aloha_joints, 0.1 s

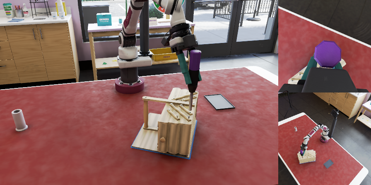R joints -12 34 68 -11 58 -25, 573 133 280, 46 16 -87, 33 -94 0, 31. Camera 1202 -152 570, -88 15 -45, 18 98 -2
[-0.202, 0.594, 1.189, -0.186, 1.007, -0.440, 0.39]

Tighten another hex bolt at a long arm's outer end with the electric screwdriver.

[-0.172, 0.649, 1.058, -0.199, 1.095, -0.497, 0.00]
